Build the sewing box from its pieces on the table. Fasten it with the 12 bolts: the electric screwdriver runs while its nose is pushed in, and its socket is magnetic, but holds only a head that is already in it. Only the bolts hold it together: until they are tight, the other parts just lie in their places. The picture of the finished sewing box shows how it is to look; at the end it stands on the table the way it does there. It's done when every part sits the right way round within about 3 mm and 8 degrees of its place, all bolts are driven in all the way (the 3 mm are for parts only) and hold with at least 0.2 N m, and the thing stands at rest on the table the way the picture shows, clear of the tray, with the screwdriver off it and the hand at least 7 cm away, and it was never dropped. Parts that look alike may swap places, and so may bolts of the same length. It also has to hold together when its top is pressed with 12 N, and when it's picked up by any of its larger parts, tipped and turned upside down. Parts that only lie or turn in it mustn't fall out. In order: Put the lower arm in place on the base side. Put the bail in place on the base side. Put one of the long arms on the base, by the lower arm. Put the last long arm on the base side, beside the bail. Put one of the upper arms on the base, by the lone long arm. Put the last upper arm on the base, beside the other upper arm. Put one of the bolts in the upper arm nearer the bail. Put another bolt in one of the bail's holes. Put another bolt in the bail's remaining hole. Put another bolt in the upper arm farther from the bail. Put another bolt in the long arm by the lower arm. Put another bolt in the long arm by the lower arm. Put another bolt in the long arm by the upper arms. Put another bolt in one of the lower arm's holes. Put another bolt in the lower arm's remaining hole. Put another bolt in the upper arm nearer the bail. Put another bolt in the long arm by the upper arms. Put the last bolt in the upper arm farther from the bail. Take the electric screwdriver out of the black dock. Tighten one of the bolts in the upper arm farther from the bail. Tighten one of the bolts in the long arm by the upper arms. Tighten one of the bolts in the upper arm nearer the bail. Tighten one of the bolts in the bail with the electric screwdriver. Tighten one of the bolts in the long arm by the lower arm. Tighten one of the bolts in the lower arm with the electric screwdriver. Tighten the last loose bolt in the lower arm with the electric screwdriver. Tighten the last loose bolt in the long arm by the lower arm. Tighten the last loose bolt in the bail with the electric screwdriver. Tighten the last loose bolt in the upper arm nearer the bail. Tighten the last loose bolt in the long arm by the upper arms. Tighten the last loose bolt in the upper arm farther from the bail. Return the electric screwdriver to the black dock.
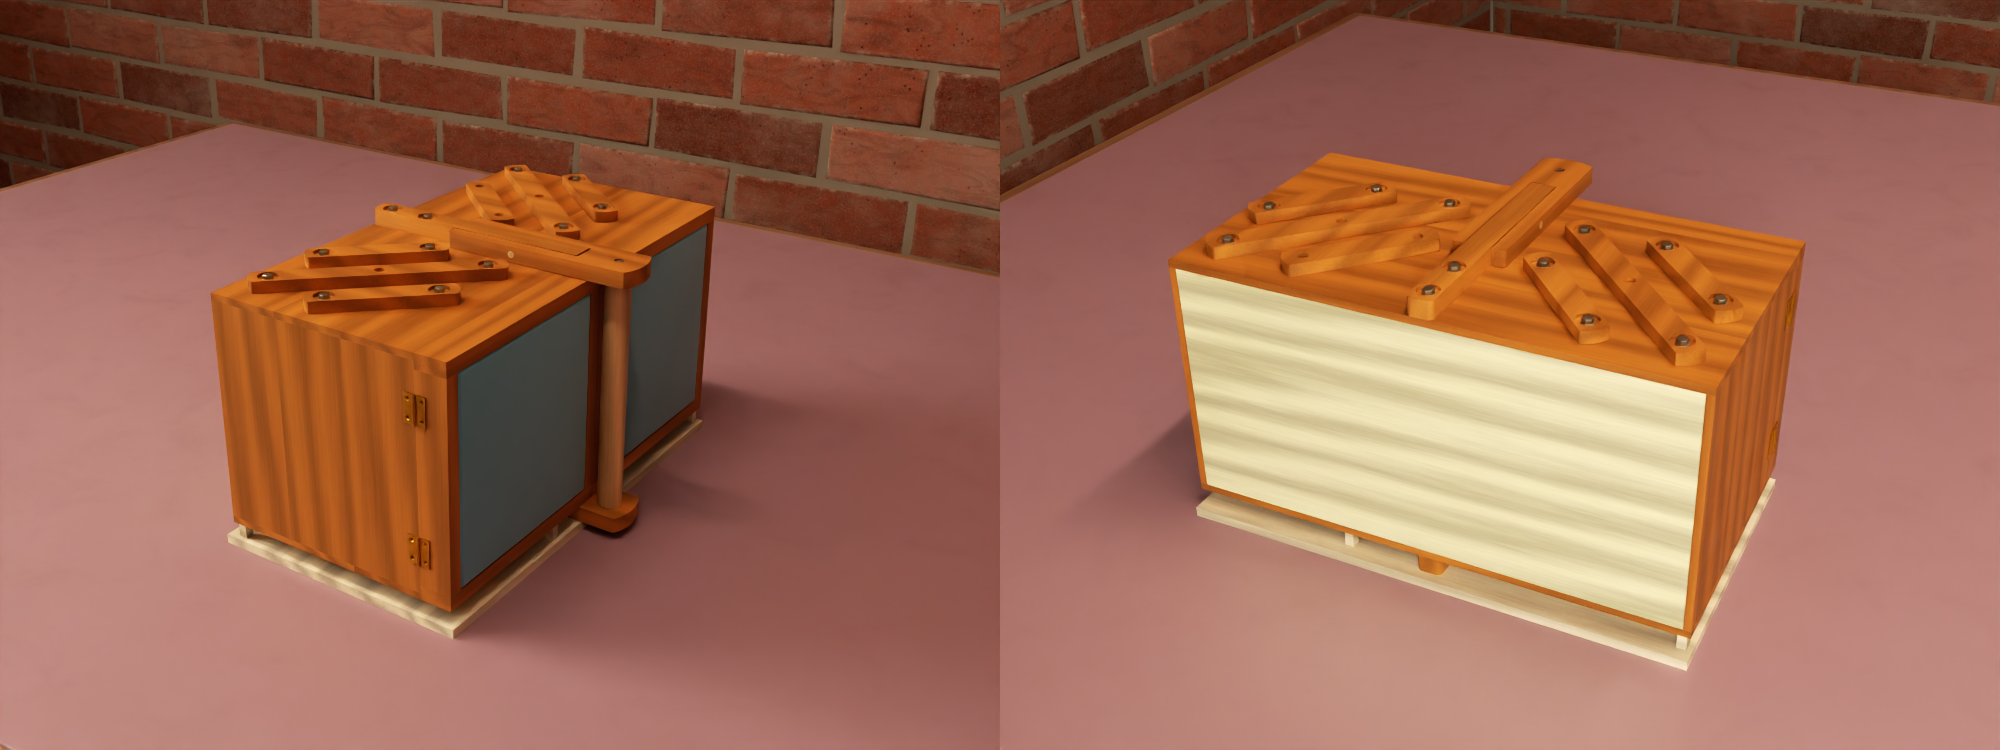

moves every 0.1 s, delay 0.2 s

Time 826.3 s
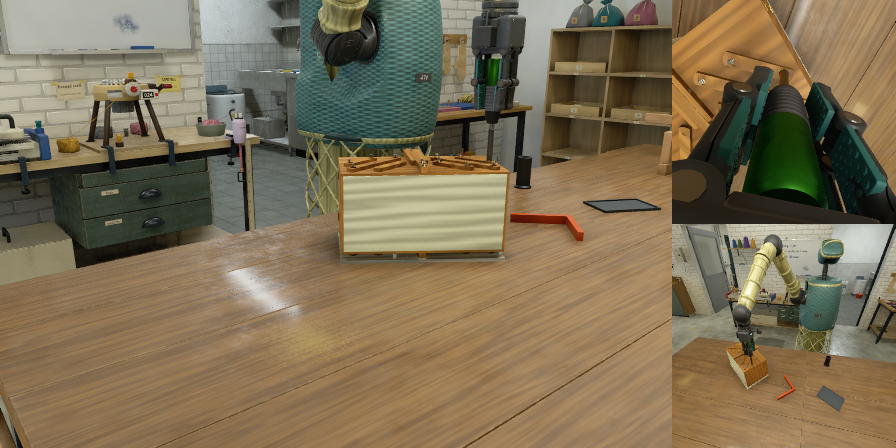C517 R576523527500600501568500427029e527396612

hold
hold
hold
hold
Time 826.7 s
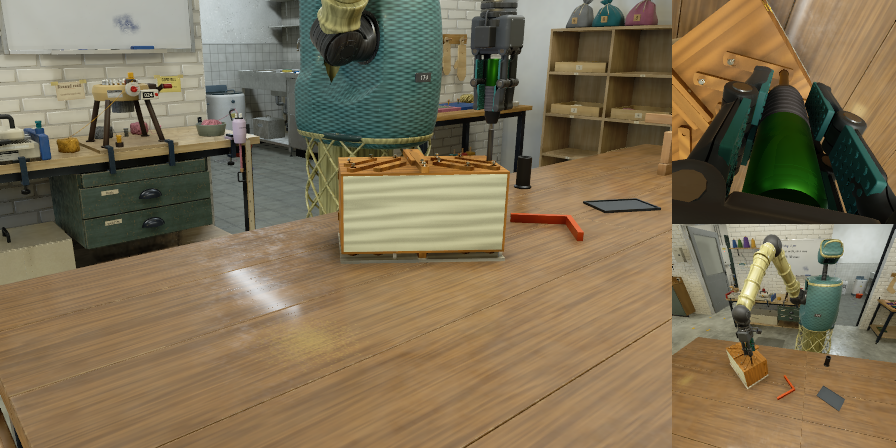C517 R576523527501600501568500427029e527396612

hold
hold
hold
hold
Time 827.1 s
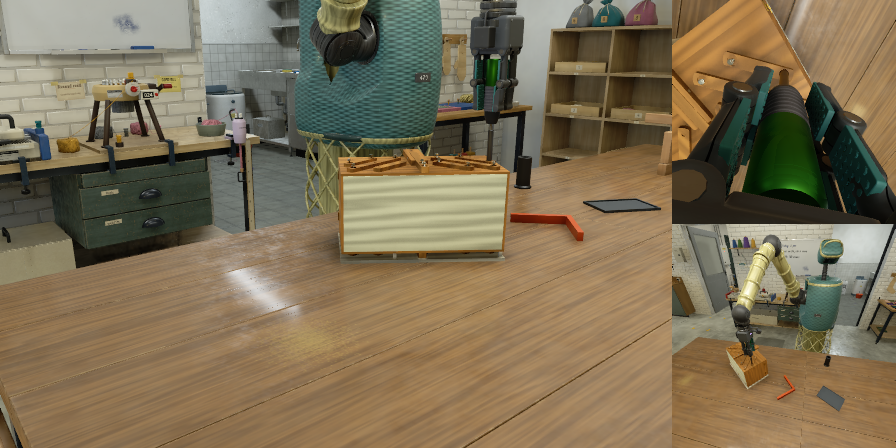C517 R576523527501600501568500427029e526396612

hold
hold
R499503499
R499504498
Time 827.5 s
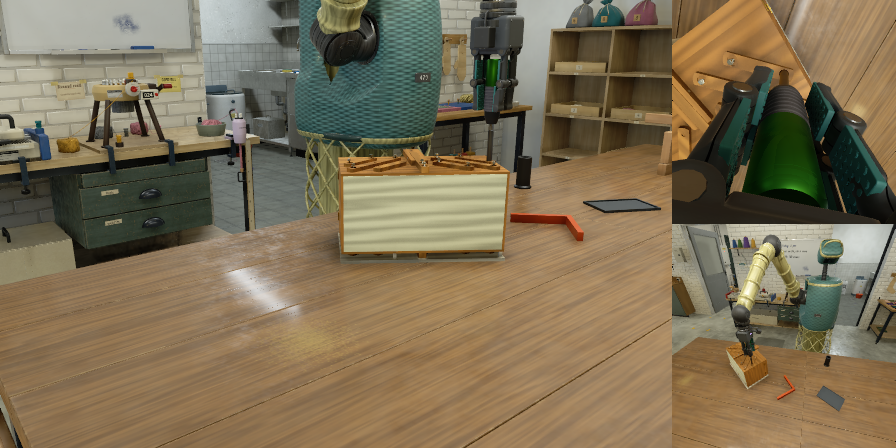C517 R576523527501600501568500427029e526396612

hold
R499504498
hold
hold
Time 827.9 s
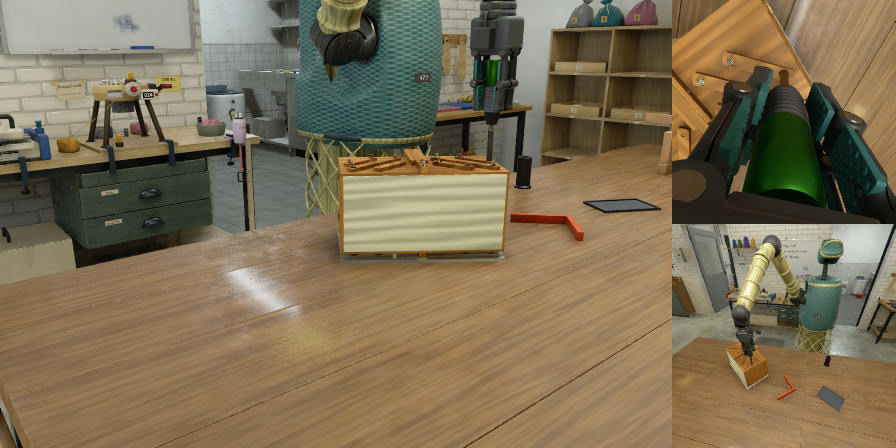C517 R576524527501600501568500427029e526396611

R499504499
hold
hold
R499504498
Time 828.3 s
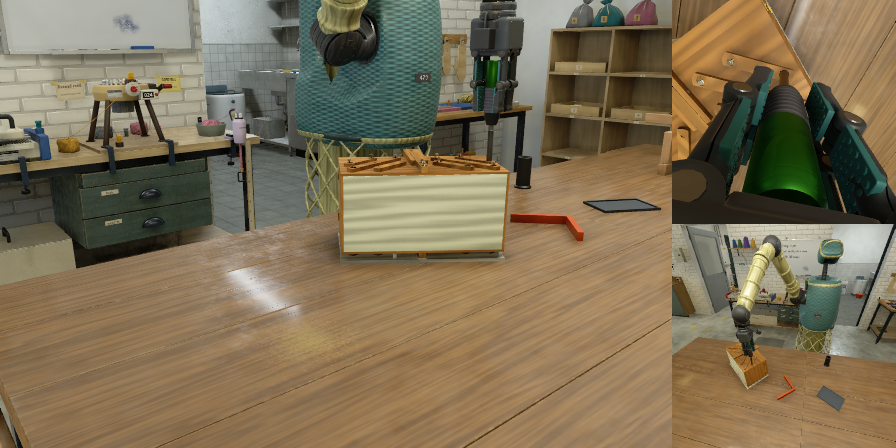C517 R576524527501600501568500427029e526396611

hold
hold
hold
R499504499
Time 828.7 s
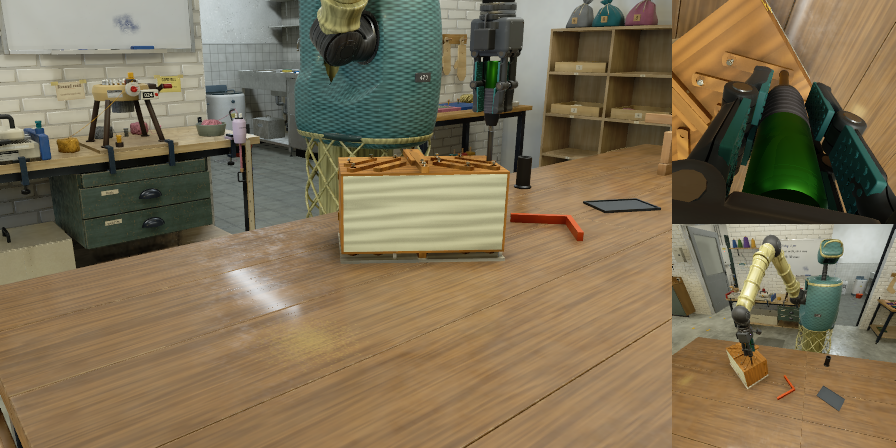C517 R576524527501600501569500427029e527396611

hold
hold
hold
R499505498
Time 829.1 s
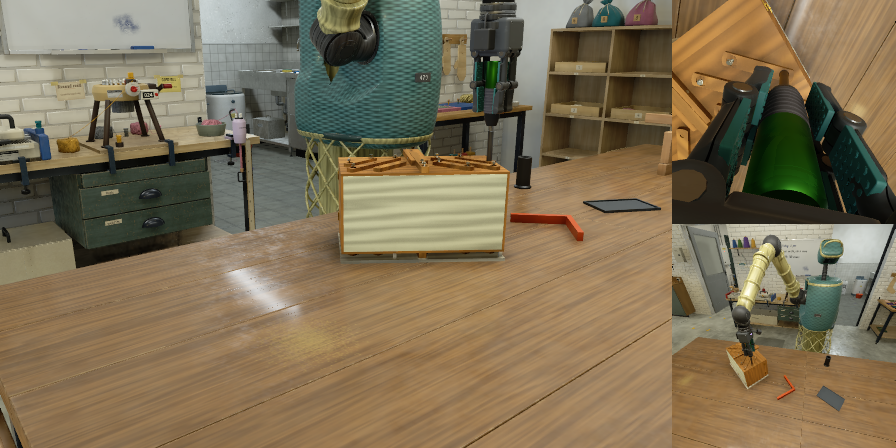C517 R576524527501600501568500427029e527396611

hold
R499504499
hold
hold
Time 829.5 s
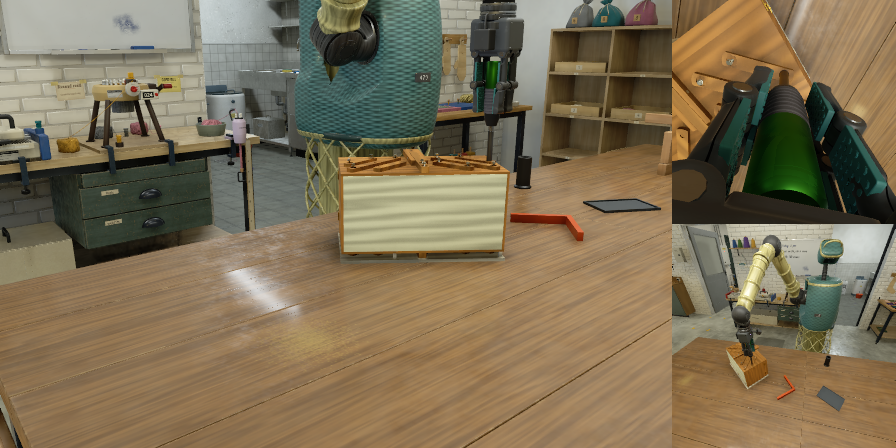C517 R576524527501600501568500427029e527397611

hold
hold
R499505498
hold
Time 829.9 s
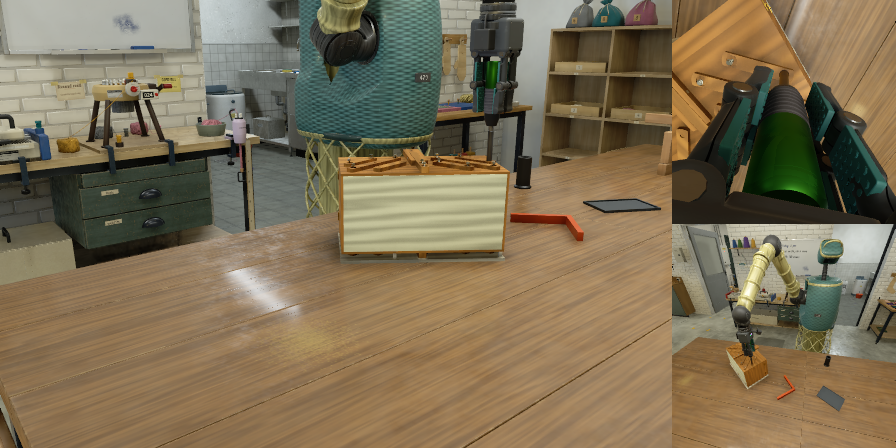C517 R576524527501600501568500427029e527396611

R499504499
hold
hold
hold
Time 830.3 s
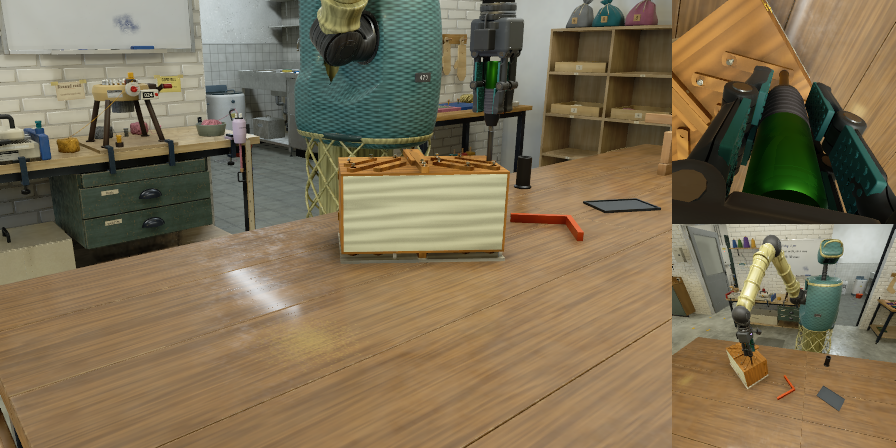C517 R576524527501600501568500427029e527396611

R499505498
hold
hold
hold
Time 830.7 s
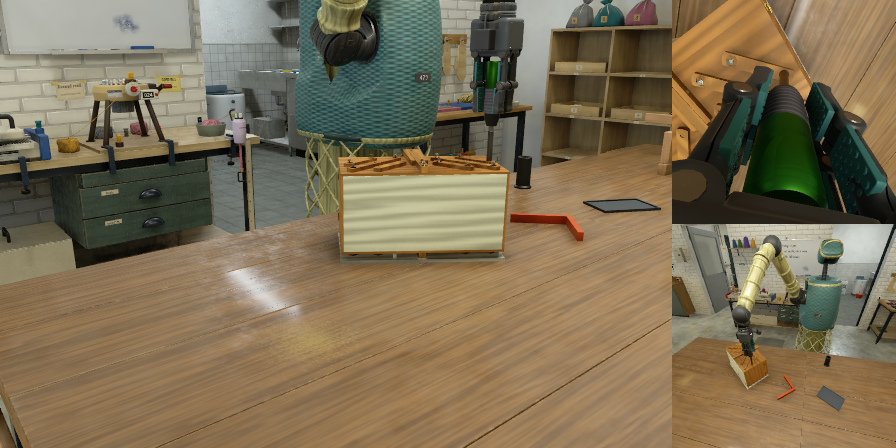C517 R576524527501600501568500427029e527396611

hold
hold
hold
hold
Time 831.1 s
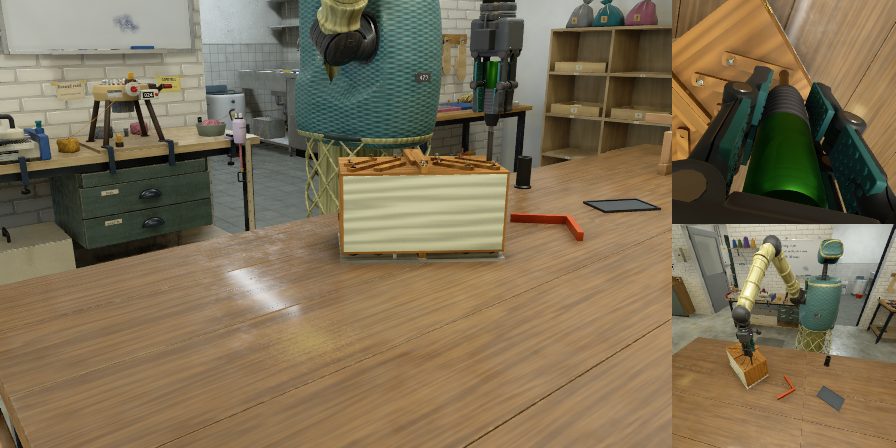C517 R576524527501600501568500427029e527397611

hold
hold
hold
hold
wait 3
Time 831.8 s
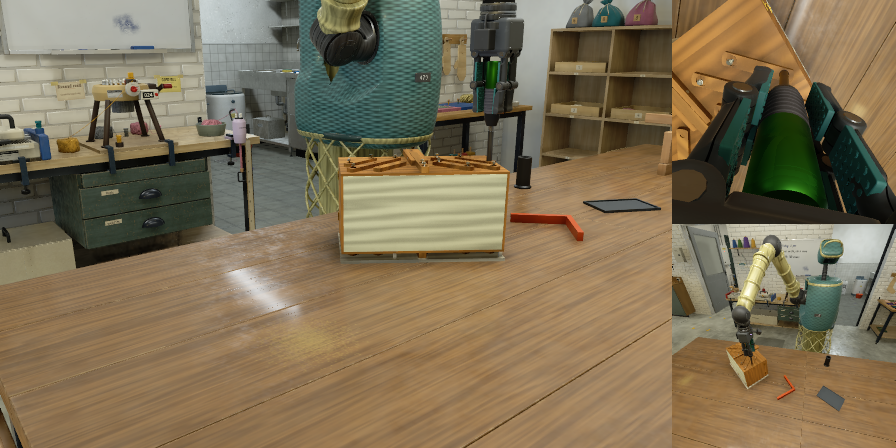C517 R576524527501600501568500427029e527397611

hold
hold
hold
hold
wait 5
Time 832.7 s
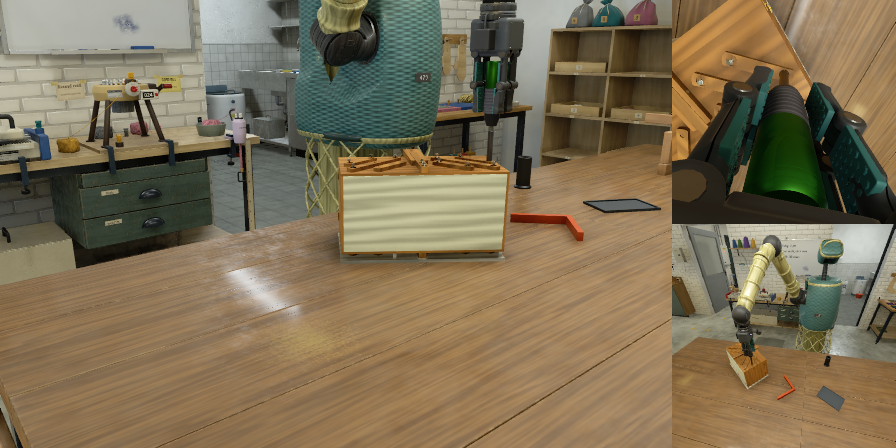C517 R576524527501600501568500427029e527397611

hold
hold
hold
hold
hold
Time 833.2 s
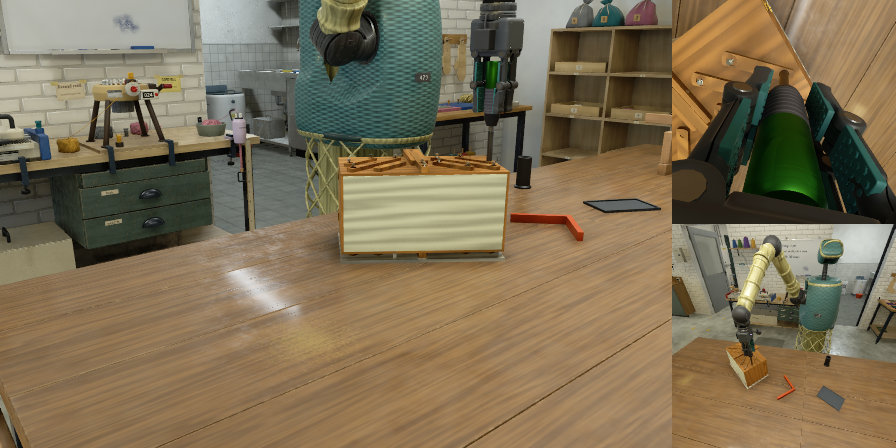C517 R576524527501600501568500427029e527396611

hold
hold
hold
hold
hold
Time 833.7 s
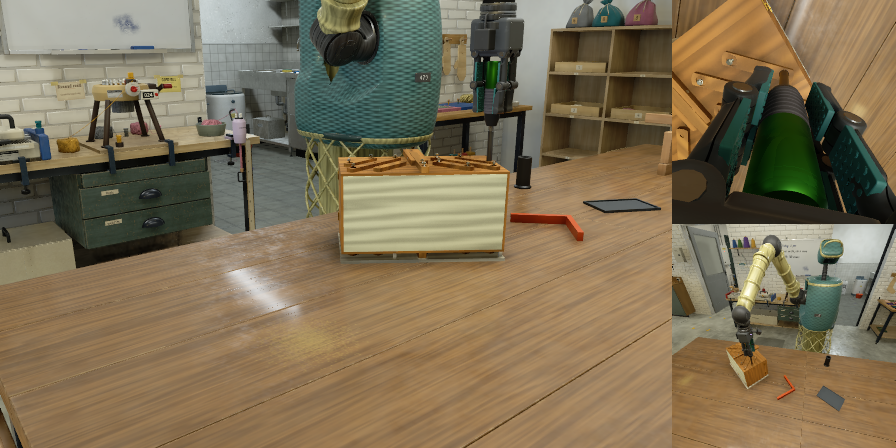C517 R576524527501600501568500427029e527397611

hold
hold
hold
hold
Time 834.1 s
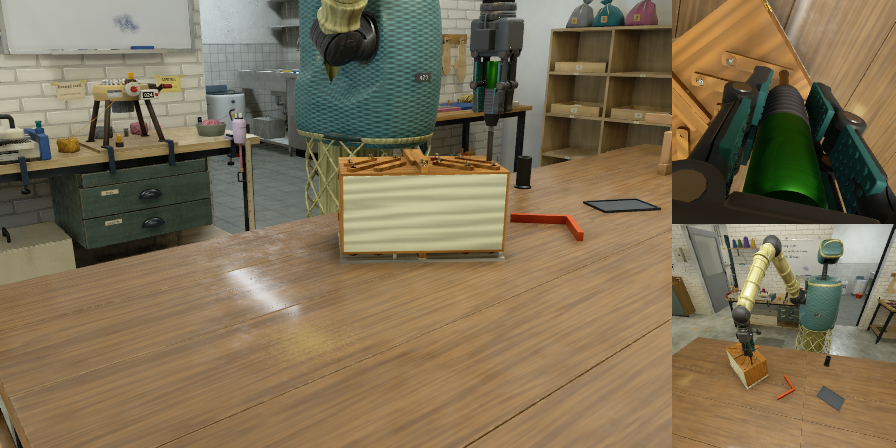C517 R576524527501600501568500427029e527396611

hold
hold
R499504499
R500497499
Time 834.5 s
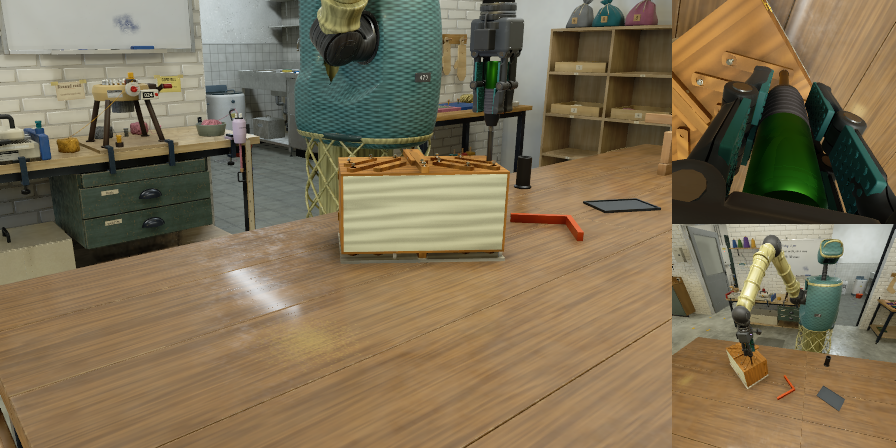C517 R576524527501600501568500427029e527396611

R500489498
R500484496
R499480492
R498485483
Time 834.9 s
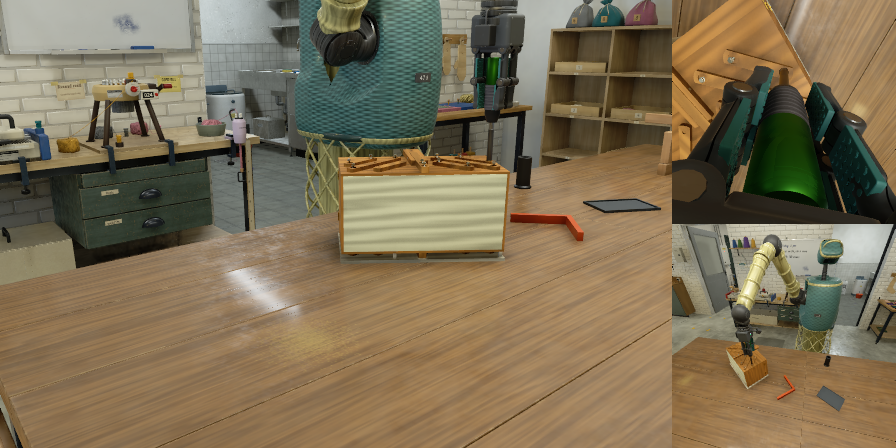C517 R576522526500600500568500427029e527396612

R497493472
R497500472
R498500480
R499499491
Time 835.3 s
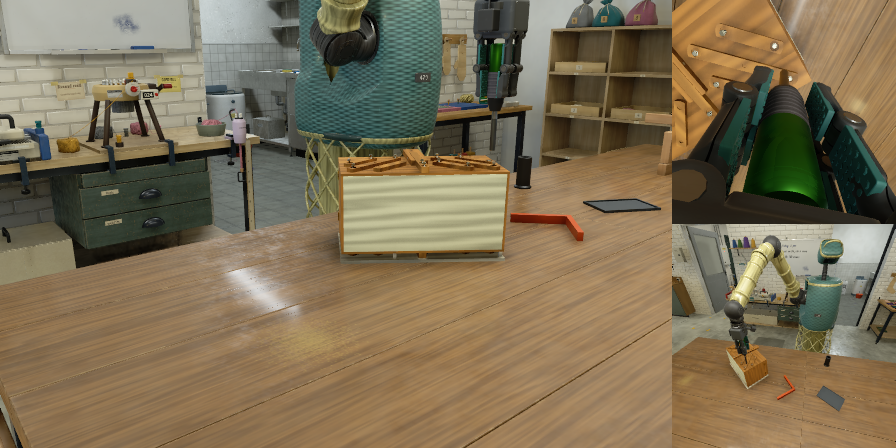C517 R575517518500600500568500427029e527397611

R499498497
hold
hold
R500500500
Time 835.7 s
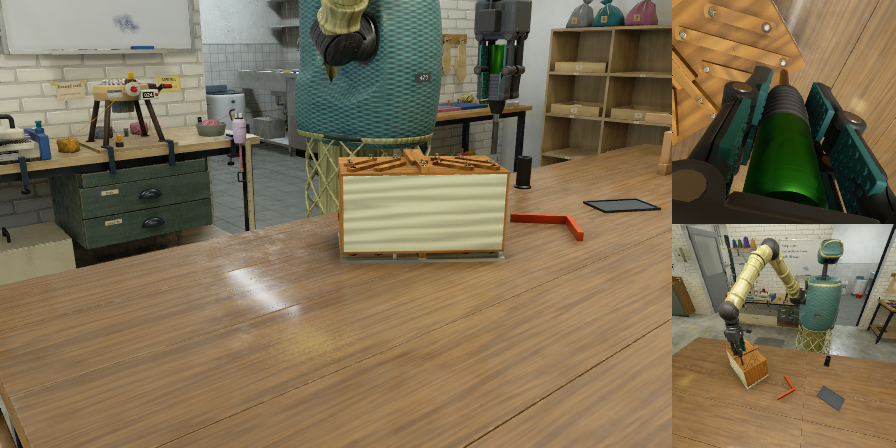C517 R574517514500600500568500427029e527400607

hold
hold
hold
hold
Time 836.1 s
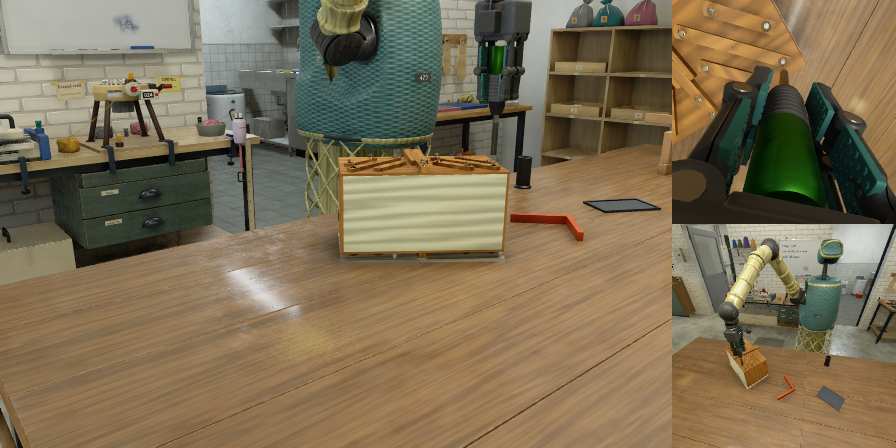C517 R574518513500600500568500427029e527400607

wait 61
R501499501
R502503504502500499500
R503507507503500499500
R502509505
R501509502
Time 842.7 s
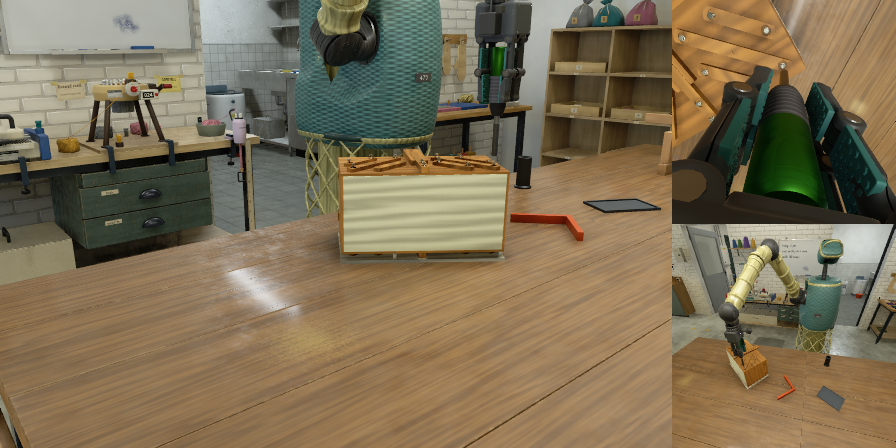C517 R575519514501600502568500427029e527401607

R500508501
R500506501
hold
hold
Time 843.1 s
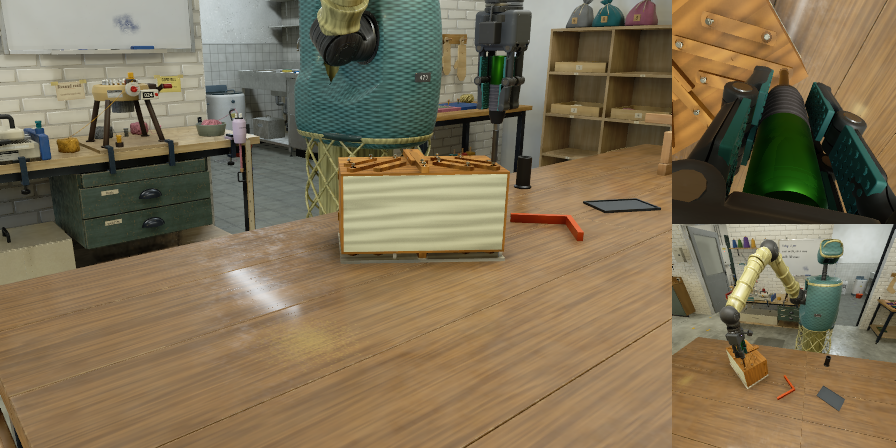C517 R575522515501600502568501427029e527402606

hold
hold
R500504501
hold
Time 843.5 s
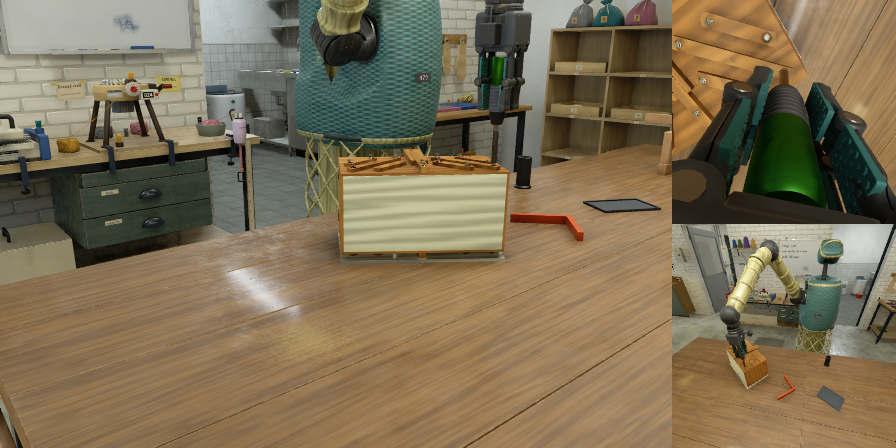C517 R575522515501600502568501427029e527402605

R500504501
hold
hold
hold
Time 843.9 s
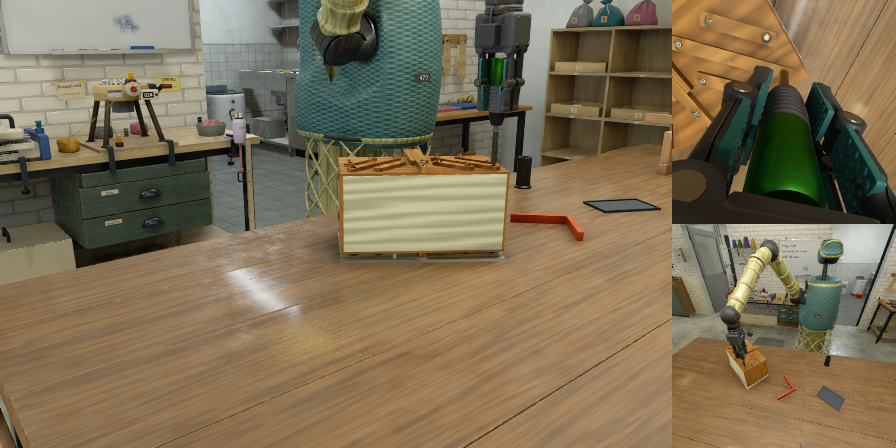C517 R575523515501600502568501427029e528402606

R500504500
hold
hold
R500504501
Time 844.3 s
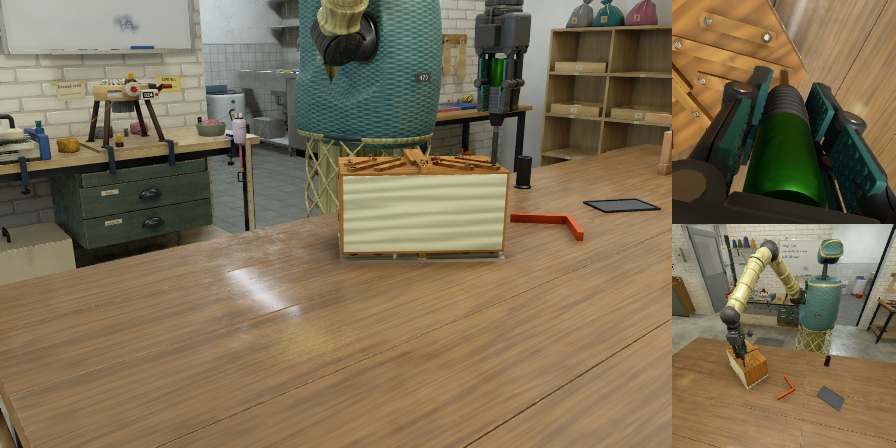C517 R575523515501600502568501427029e527402605

hold
R501504501
hold
R500505500
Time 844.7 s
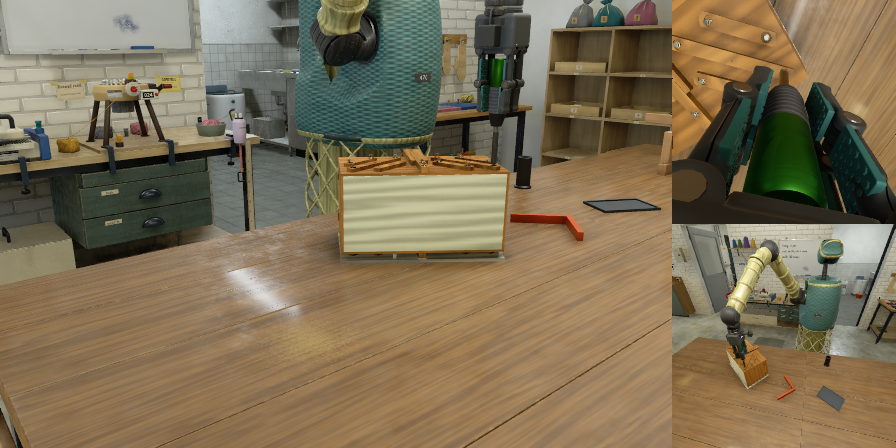C517 R575523515501600502568501427029e527402605

hold
hold
hold
hold
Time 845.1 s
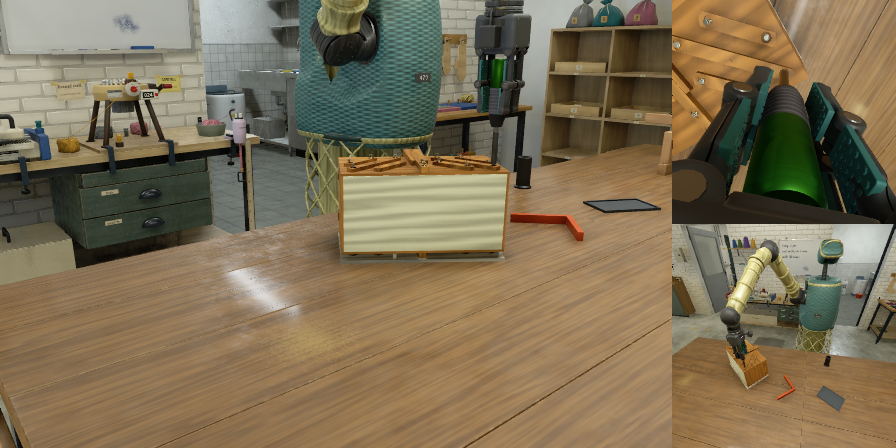C517 R575523515501600502568501427029e528403605

hold
R500505501
hold
hold
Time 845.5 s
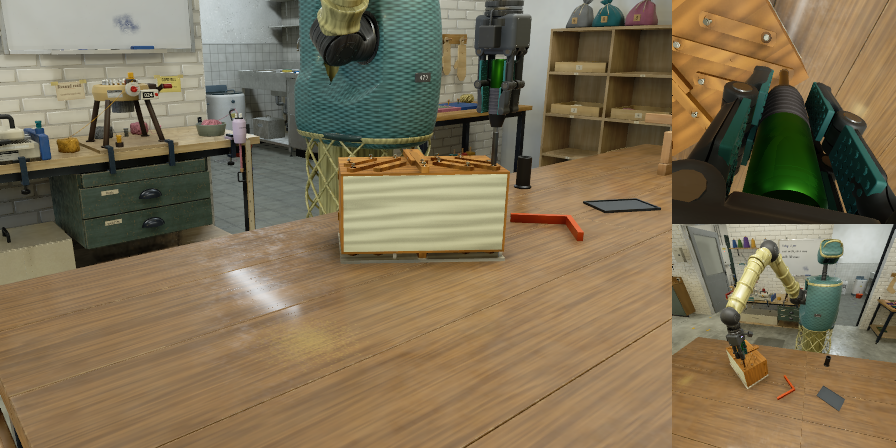C517 R575523515501600502568501427029e528403605

hold
hold
Re553499519
hold
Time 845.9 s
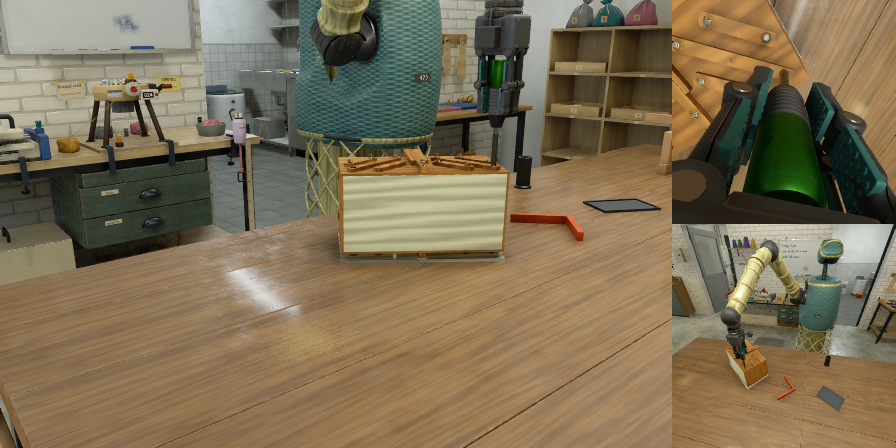C517 R575524515501600502568501427029e528403605

R503503501
hold
hold
hold
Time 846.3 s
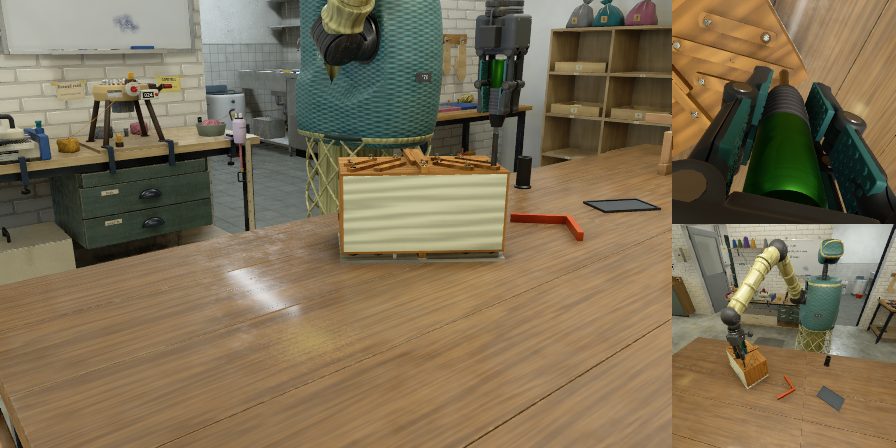C517 R575523515500600502568501427029e541402610

hold
hold
hold
hold
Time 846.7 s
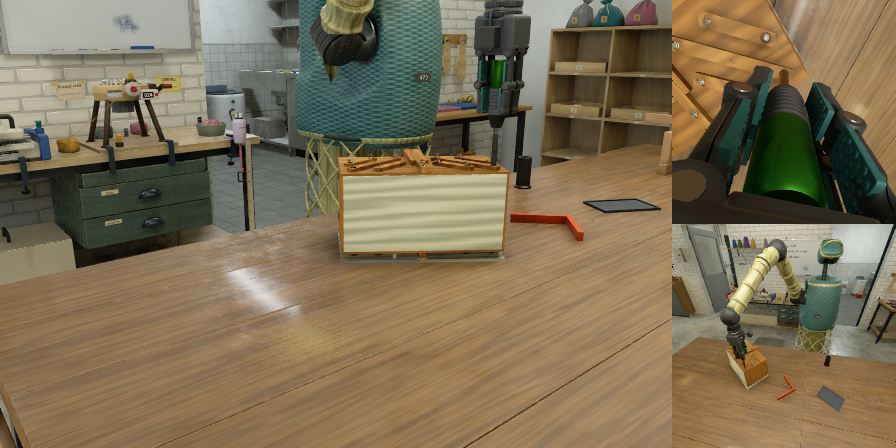C517 R575524515501600502568501427029e541402610

hold
hold
hold
R501504501
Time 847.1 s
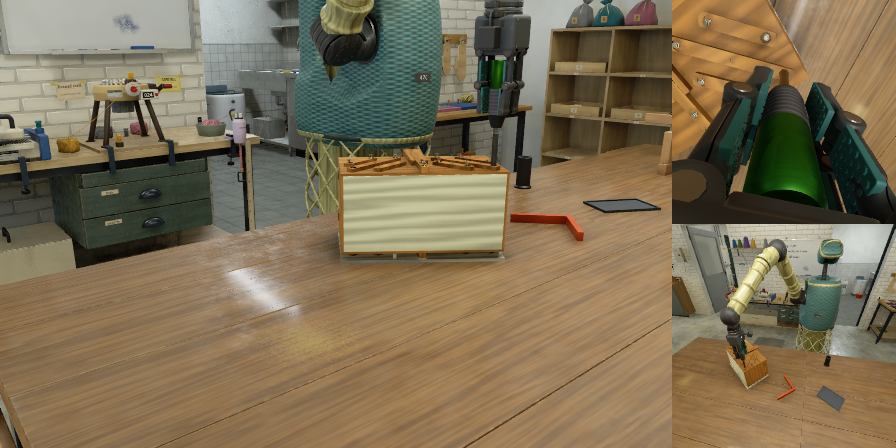C517 R575524515501600502568501427029e541402610

hold
R500505501
hold
hold
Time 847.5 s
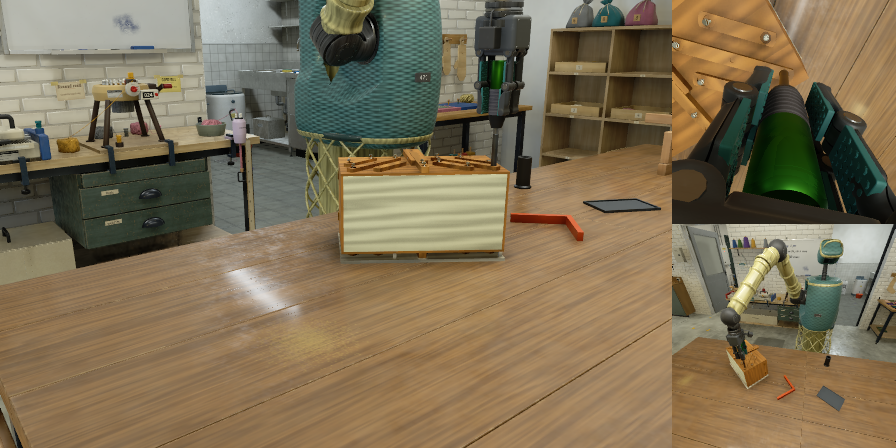C517 R575524515501600502568501427029e541402610

hold
hold
R501505500
hold
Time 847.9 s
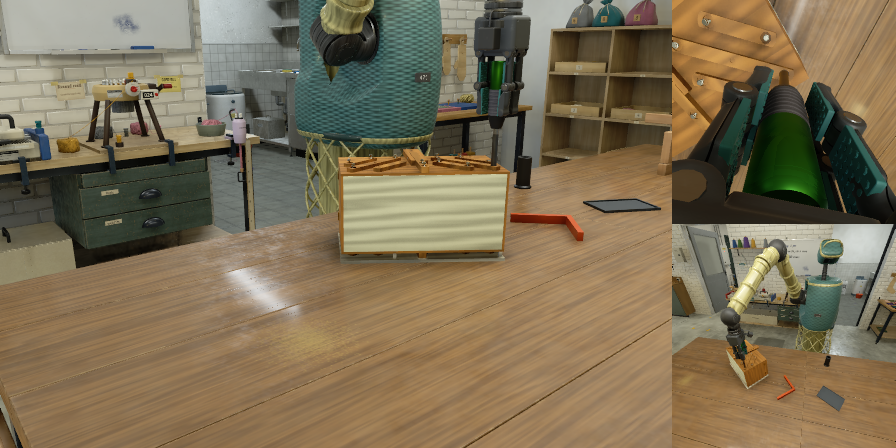C517 R575524515501600502568501427029e541402610

hold
R500504501
hold
hold
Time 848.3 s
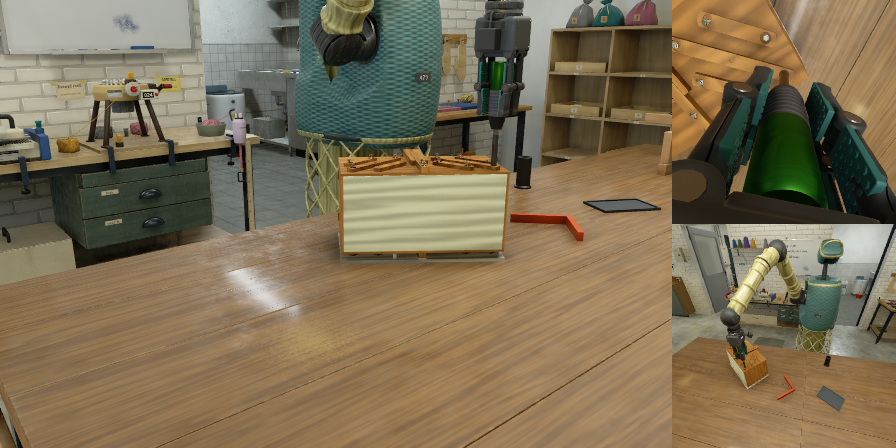C517 R575524515501600502568501427029e541402610

R501505501
hold
hold
hold
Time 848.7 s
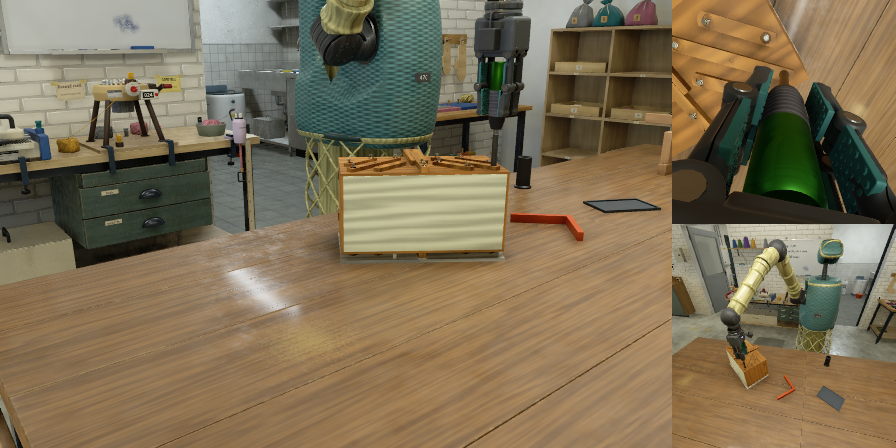C517 R575524515501600502568501427029e541402610

R500505500
hold
hold
hold
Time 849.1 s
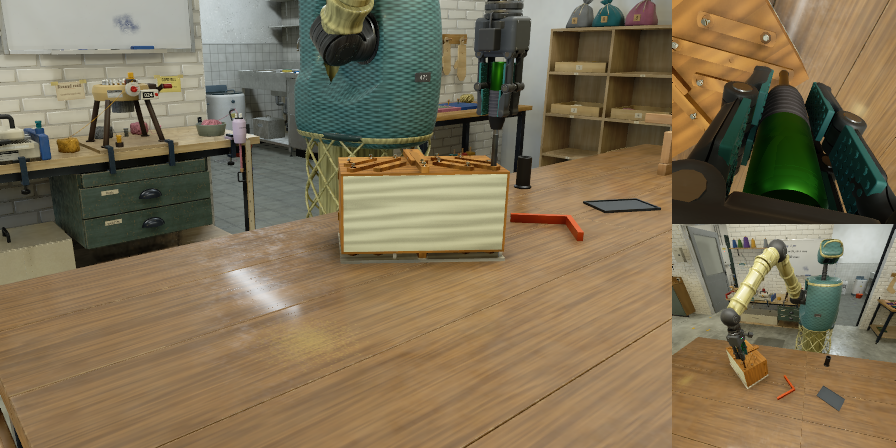C517 R575524515501600502568501427029e541402610

hold
hold
hold
hold
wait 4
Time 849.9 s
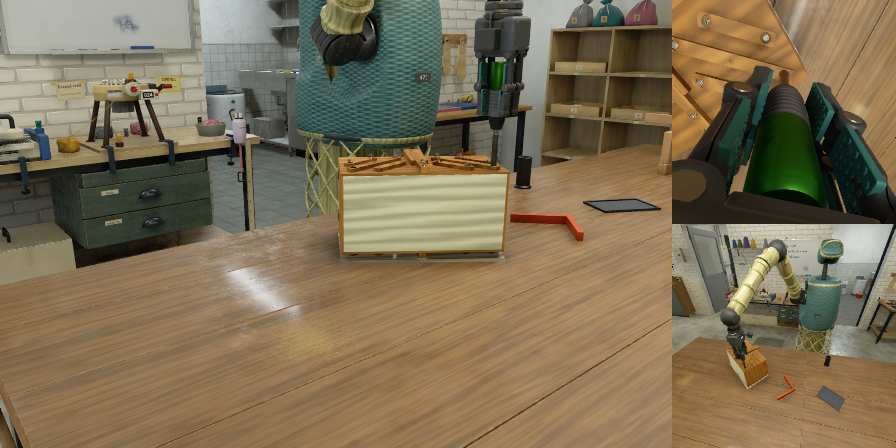C517 R575524515501600502568501427029e541402610

hold
hold
hold
hold
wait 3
